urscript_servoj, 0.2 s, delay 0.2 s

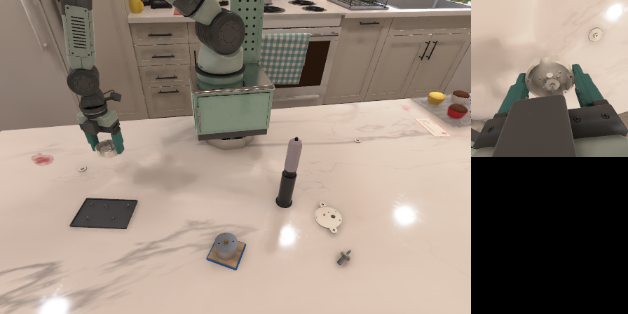R joints 70 45 -2 122 8 13 -59, 122 -402 82, 0 0 -100, -35 -94 0, 70. Camera 847 -150 596, -76 16 -63, 19 98 2
servoj([1.2189, 0.7826, -0.0424, 2.1376, 0.1378, 0.2195, -1.0333])
rq_move(64)

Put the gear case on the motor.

servoj([0.9390, 0.7308, -0.0636, 2.1674, 0.1958, 0.2483, -0.8594])
rq_move(106)
